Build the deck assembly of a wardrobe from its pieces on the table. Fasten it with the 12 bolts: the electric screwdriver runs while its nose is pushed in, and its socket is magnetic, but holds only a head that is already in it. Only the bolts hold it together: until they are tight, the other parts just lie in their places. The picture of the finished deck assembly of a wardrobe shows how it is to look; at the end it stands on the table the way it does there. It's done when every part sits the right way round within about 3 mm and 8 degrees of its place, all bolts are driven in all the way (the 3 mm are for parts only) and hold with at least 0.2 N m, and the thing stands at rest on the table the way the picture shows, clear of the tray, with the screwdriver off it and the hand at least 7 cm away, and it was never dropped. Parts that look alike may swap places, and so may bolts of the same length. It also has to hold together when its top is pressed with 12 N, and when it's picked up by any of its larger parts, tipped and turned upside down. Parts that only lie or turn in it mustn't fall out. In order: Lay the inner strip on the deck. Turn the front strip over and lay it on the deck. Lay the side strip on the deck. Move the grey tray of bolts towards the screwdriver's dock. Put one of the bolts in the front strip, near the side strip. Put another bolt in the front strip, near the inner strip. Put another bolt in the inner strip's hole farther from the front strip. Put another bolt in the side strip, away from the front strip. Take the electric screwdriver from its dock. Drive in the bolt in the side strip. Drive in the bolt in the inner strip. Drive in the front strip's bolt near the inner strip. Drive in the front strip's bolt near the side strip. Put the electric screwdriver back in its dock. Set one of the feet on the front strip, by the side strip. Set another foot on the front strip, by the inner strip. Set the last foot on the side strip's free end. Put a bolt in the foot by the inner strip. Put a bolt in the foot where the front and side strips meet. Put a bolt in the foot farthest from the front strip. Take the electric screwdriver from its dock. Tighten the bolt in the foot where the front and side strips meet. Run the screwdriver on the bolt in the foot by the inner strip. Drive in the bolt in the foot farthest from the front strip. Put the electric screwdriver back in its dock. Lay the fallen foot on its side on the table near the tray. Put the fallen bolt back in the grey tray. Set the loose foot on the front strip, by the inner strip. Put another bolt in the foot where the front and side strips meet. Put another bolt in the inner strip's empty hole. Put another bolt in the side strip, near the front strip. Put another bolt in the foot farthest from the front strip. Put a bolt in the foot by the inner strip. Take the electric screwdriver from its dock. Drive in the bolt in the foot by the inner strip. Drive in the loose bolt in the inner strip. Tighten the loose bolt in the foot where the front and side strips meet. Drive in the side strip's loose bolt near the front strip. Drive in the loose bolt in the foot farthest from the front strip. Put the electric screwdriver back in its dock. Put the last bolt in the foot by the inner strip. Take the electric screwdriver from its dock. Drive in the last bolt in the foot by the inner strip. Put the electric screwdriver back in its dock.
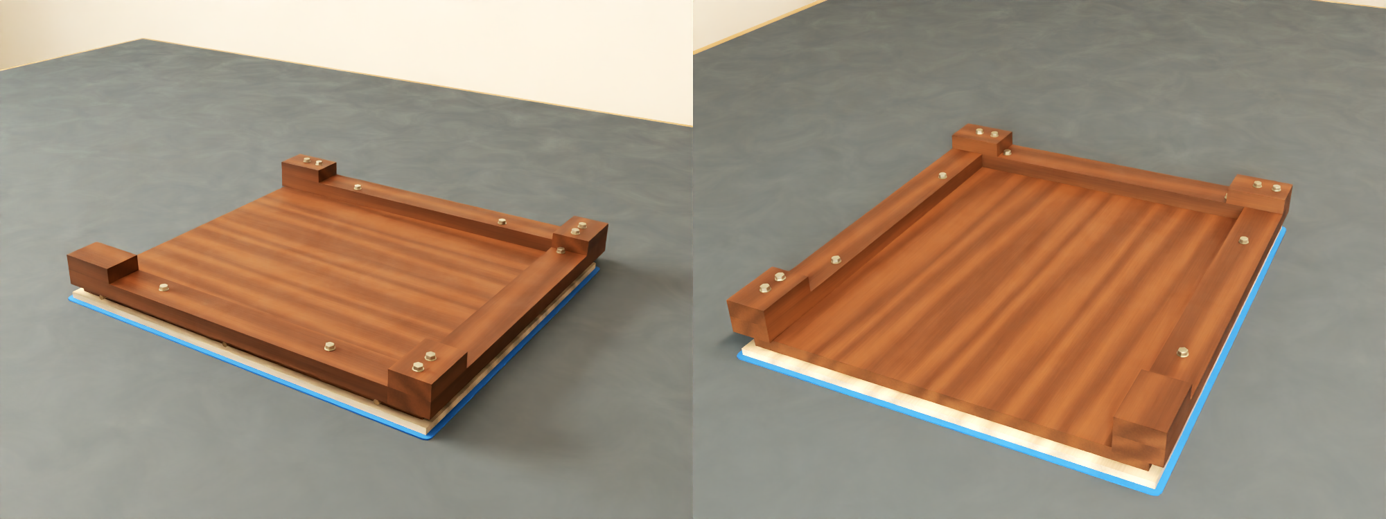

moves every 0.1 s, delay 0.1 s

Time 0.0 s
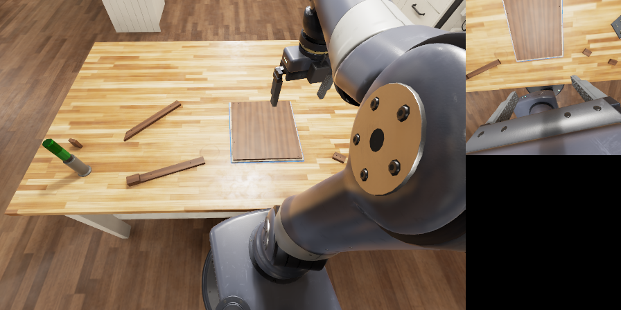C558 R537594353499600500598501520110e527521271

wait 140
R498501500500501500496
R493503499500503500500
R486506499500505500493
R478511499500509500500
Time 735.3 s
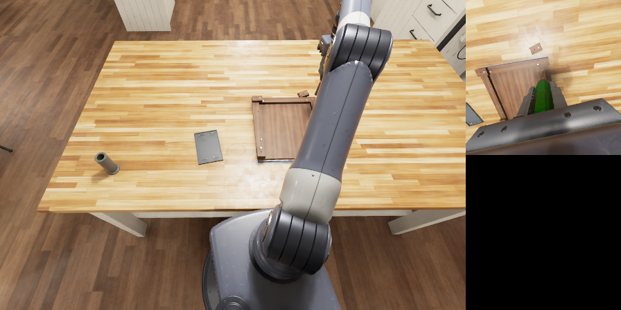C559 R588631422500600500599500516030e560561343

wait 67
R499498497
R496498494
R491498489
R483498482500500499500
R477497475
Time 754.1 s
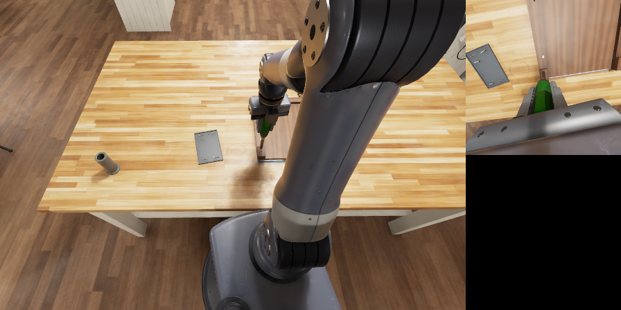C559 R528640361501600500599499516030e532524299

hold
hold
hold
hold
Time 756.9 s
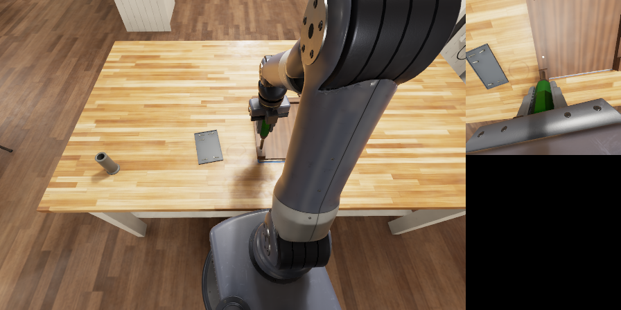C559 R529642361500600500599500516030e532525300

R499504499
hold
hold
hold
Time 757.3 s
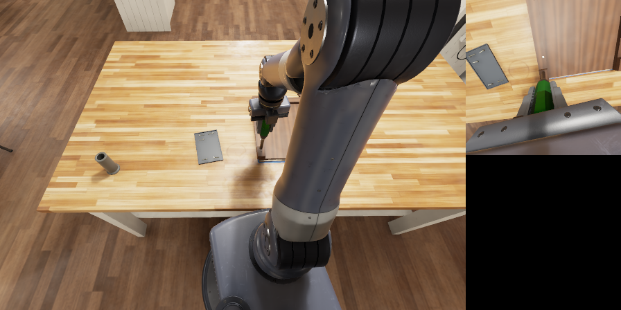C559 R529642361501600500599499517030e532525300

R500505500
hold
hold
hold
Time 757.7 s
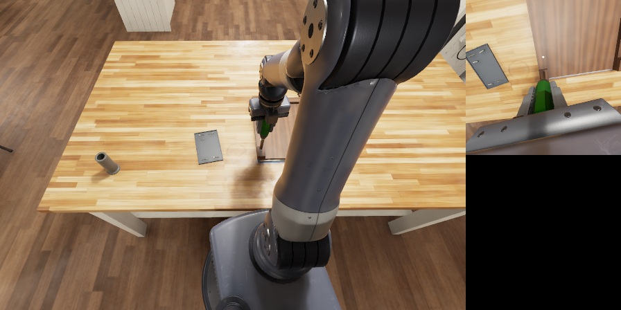C559 R529642361500600500599500516030e532525301

hold
hold
hold
hold
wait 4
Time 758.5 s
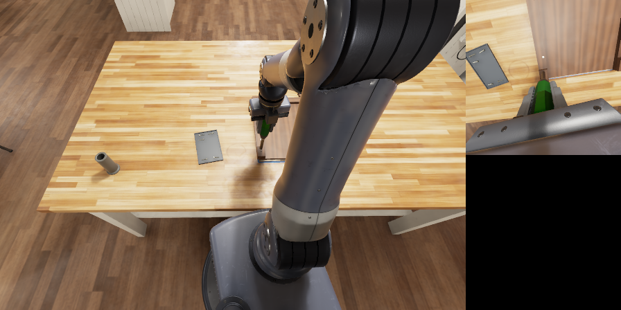C559 R529642361500600500599500516030e532525301

hold
hold
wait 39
R499504499
R499502500
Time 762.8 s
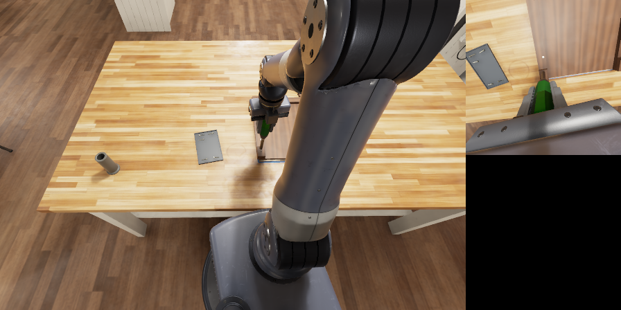C559 R529642361500600500599500516030e532525300

R499499500
R499494500
R496490499
R489486497
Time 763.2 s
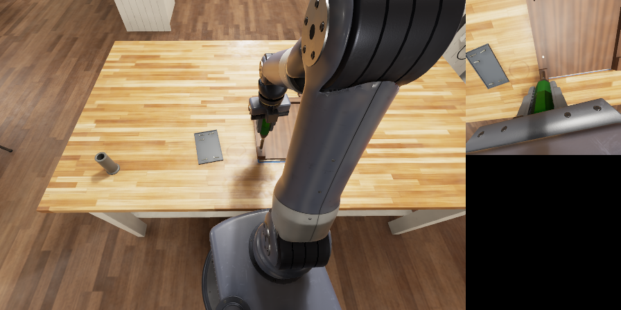C559 R528640361501600500599499516030e532524299

R480485496
R468489494
R457492493
R452493493
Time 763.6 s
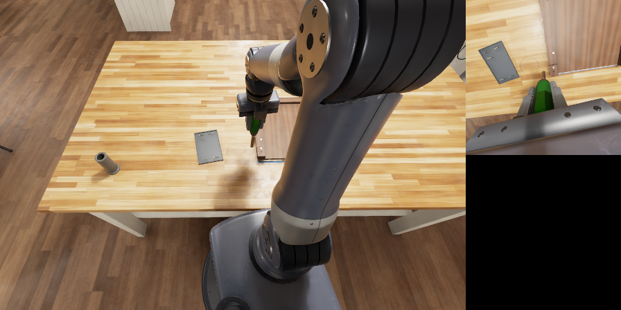C559 R517635359500600500599500516030e530523295

R451493493
R450493493
R450494493
R450494494
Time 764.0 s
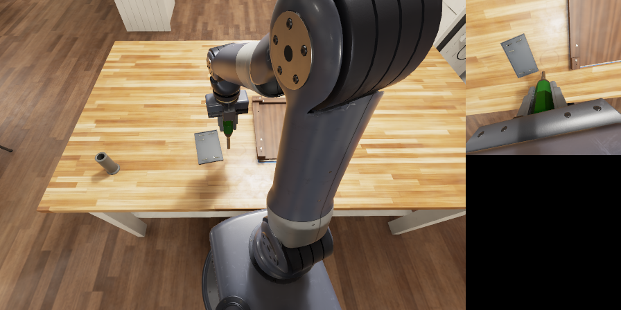C559 R493632356500600500599500516030e523524294

R451494495
R451495495
R450496495
R449493496
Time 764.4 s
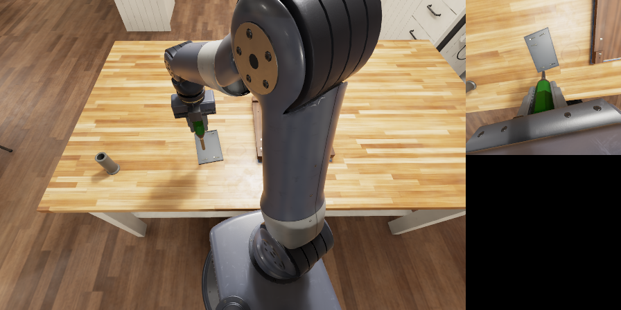C559 R474630354501600500599499516030e517525296

R448491496
R450491495
R449492495
R450493495
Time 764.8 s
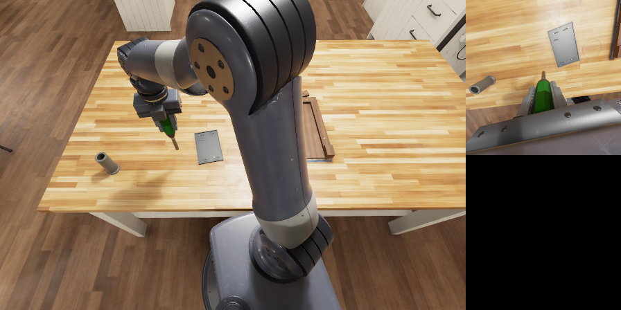C559 R448627351501600500599499516030e503530300

R452495495
R452496493
R451496492
R452495492
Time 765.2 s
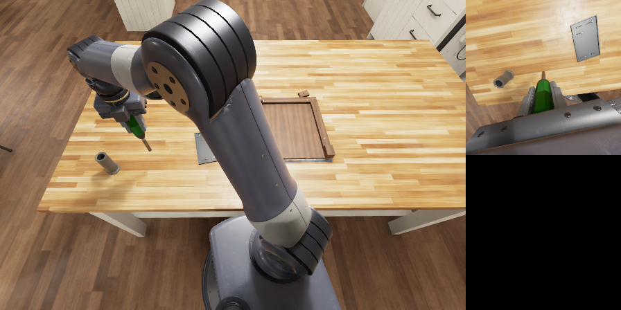C559 R427625348501600500599499516030e491537303

R452494492
R452494493
R452493495
R454493495
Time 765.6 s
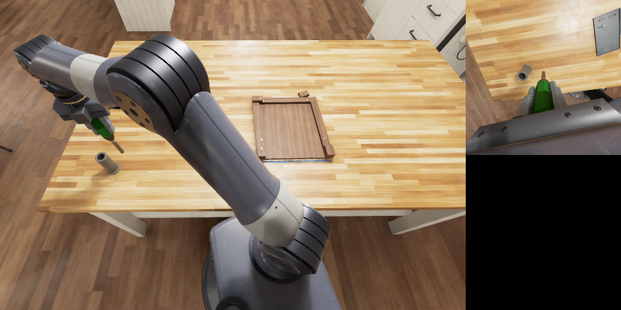C559 R408623346501600500599499517030e481545304

R461493494
R471494494
R483495497501501501500
R493497498
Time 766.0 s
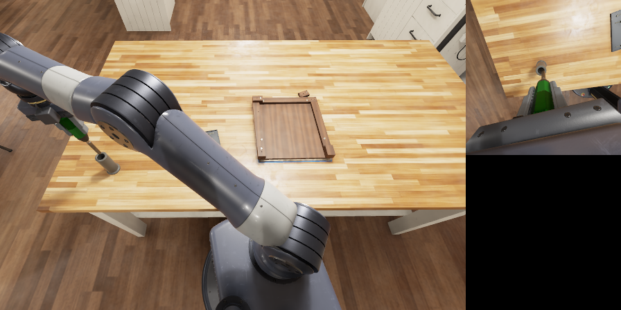C559 R392621343501600500599499517030e468558305

R499498499500500501500
hold
hold
hold
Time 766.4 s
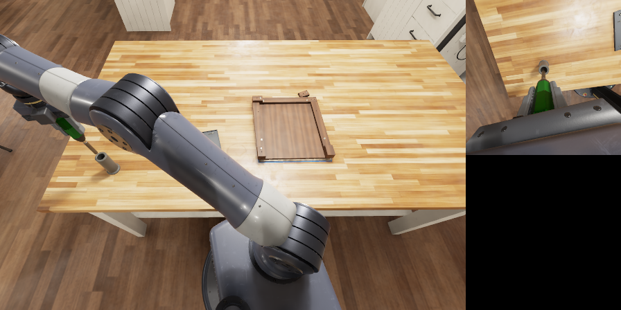C559 R391621343500600500599500516030e467560305

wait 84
R501499499
R501502500
R501507500
R502513500
R502519499
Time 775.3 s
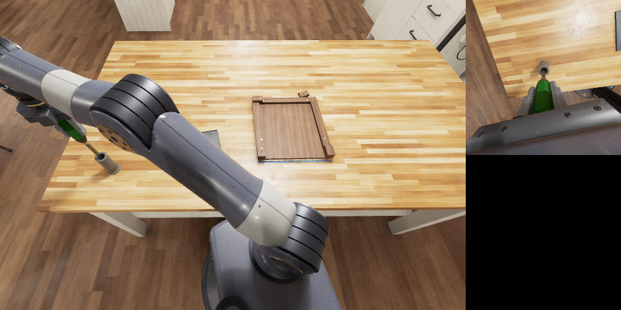C559 R391625344500600500599500516030e467560306

R502523499
R501525500
R501527500
R501527500
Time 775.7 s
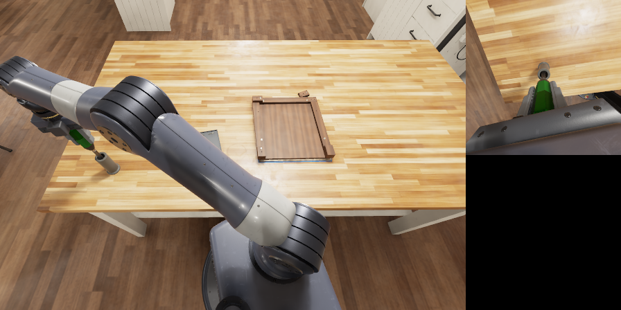C559 R391635344500600500599500516030e466561306

R501523499
R502519498
R501513498
R501510499
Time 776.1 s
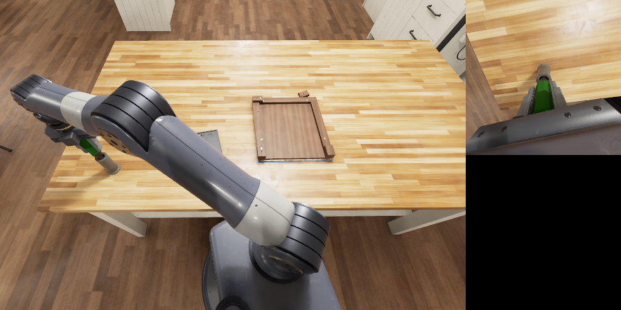C559 R391645343500600500599500516030e464564307

R501506500
hold
R501499499
hold
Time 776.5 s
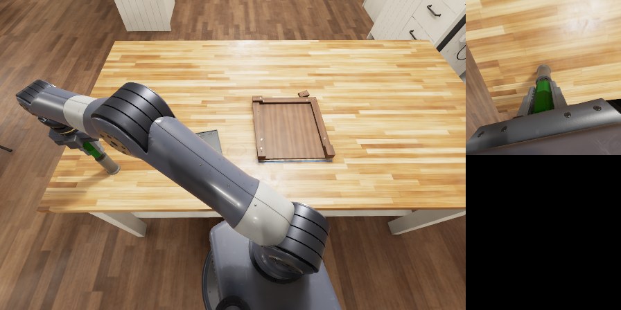C559 R391648343500600500599500516030e464565307

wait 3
R501499499500500500520
hold
hold
R501499500
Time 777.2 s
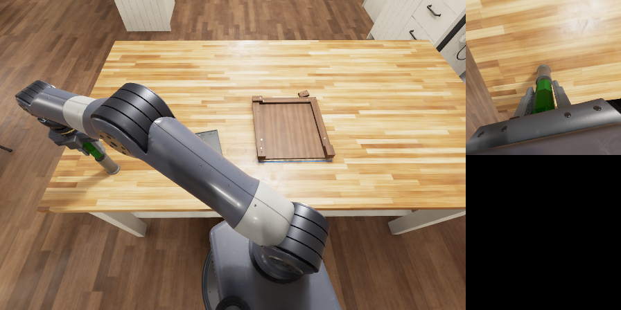C559 R391648343500600500599500516047e464565307

hold
hold
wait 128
R501496500
R501491501
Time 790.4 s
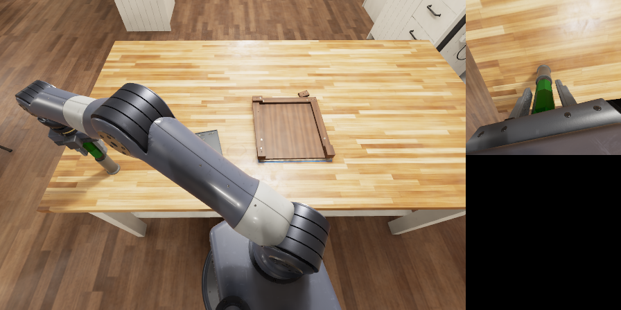C559 R391648343500600500599500516050e464565307

R501483500
R501476498
R501470498
R501465500500500500504
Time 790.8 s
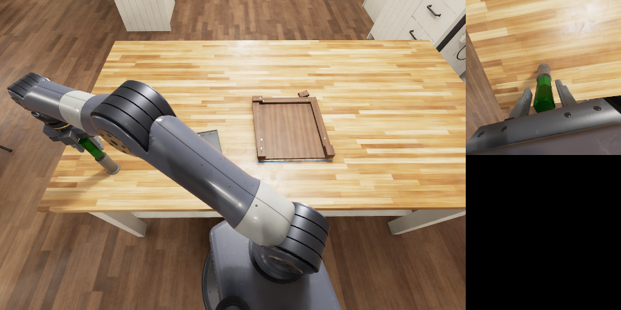C559 R391642343500600500599500516050e465563306

R504464502
R507467503499499501500
R516474507
R527485511500498502500
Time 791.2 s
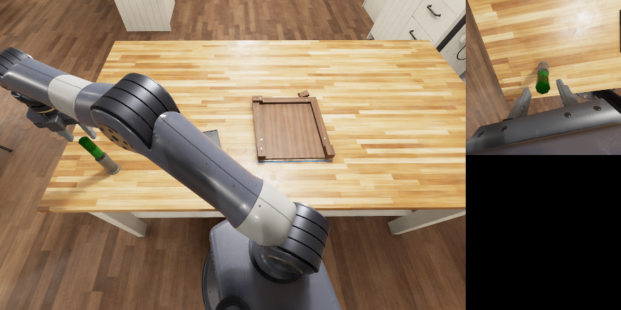C559 R392627344499600500599501517054e468559306

R536496516500497503500
R543504518499497504500
R547509521500497504500
R547510522500496504500
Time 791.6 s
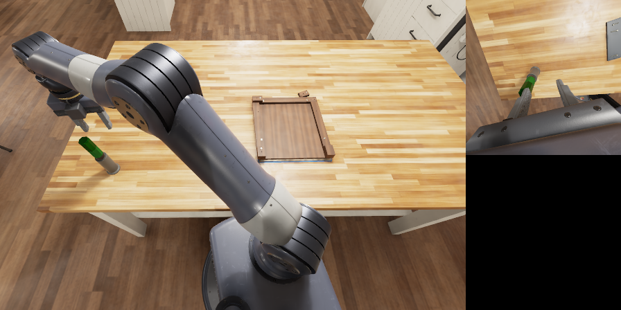C559 R406625351495600499598505520054e479548307

R546510521501496504500
R545509519501497504504
R545508519501497504500
R547509521502497504500
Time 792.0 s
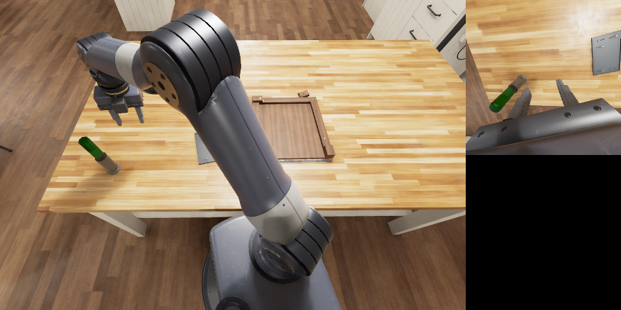C559 R428630361487599499596512526058e495538309

R547508521503498504500
R549508522503498503500
R548508522503497503500
R549509522503497503500
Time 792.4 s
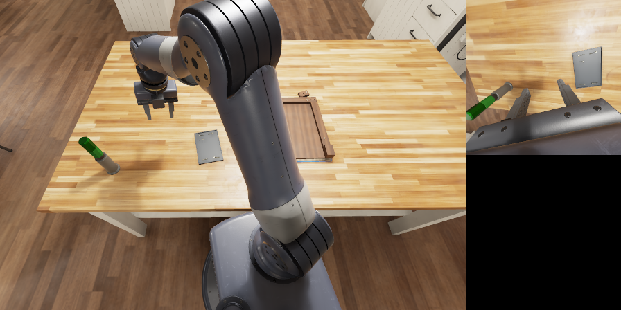C559 R446633370482598502594517529058e503535311

R549508522504498503500
R548507521504499503500
R548507522504499503500
R548509523505499502505
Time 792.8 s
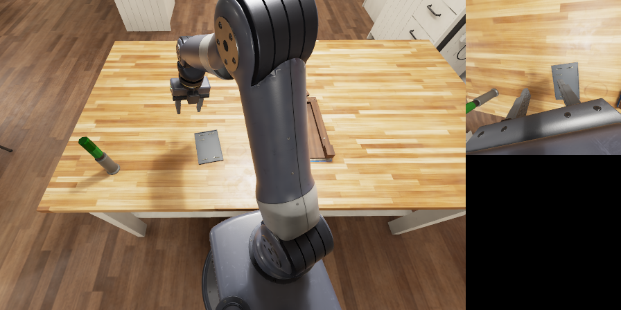C559 R470638381476597507592520534058e515533314

R548510523505499501500
R548510522505499501500
R549510523506499501500
R549509522506499501500
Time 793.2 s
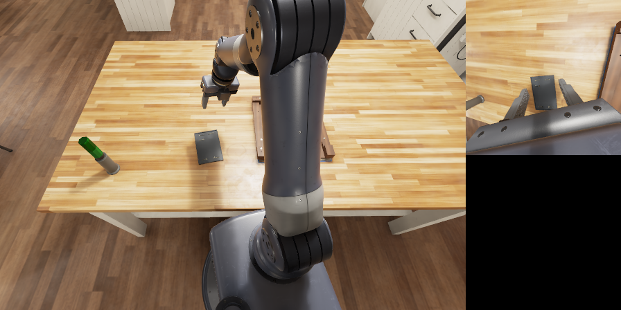C559 R488642390473596513591520537063e521534318

R547507522506499500500
R545506522506500500500
R544506521506500499503
R547507521507500499500
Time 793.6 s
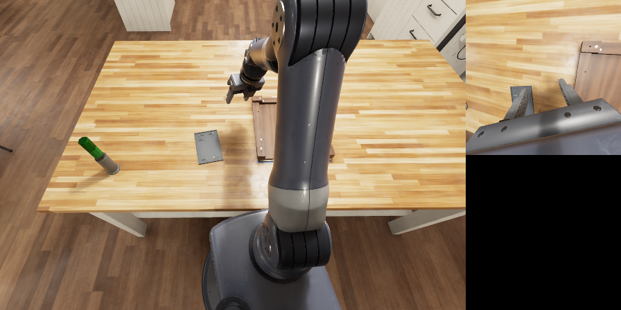C559 R508645400472594521590518539063e529536323

R548507521507500499497
R549508523507501498500
R548509523506501497500
R549510523506501497500
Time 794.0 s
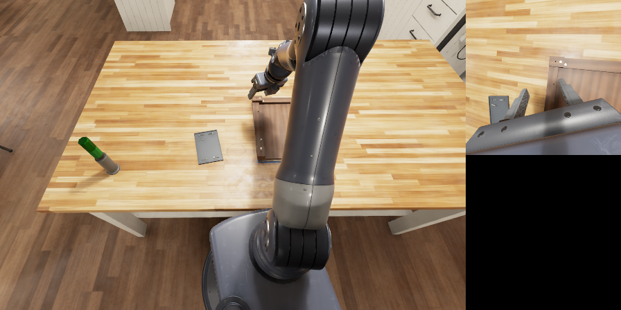C559 R529649410473591530590513541062e538540328

R548509522506501497500
R547508521506501496503
R549507521506501495500
R549506521506502495500
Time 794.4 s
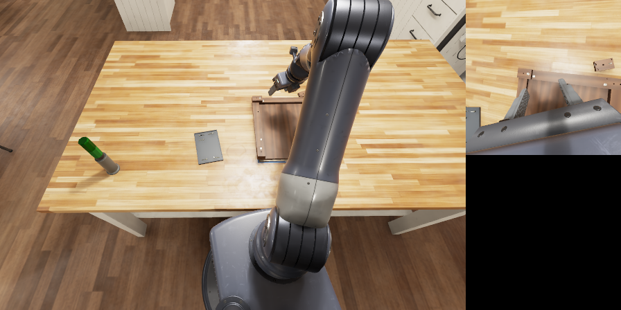C559 R550653421478590539591505541063e548547334

R551508522506502495500
R550511523505502494500
R546510521505502494500
R537507517504502495500
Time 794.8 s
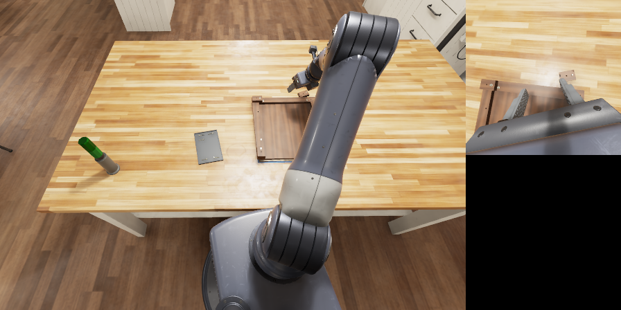C559 R572657431486588546592495538065e557555340

R526504513503502497500
R517501509502501498500
R508499504
hold
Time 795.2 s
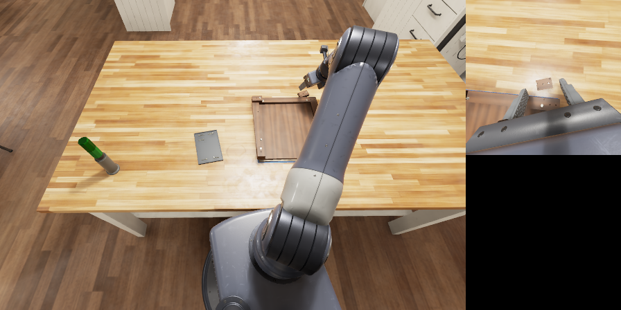C559 R584660437491586550592488536065e562562343

hold
hold
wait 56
R500500500500501500503
R500500500498504501500
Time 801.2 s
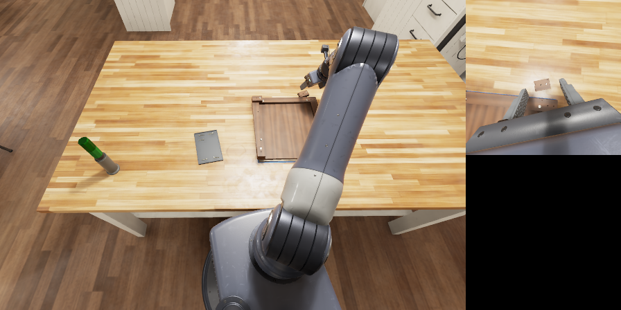C559 R585660438492586550593488536065e563562343

R499500500496508502493
R497501500493515504500
R496502501491523505491
R497502501490529504500
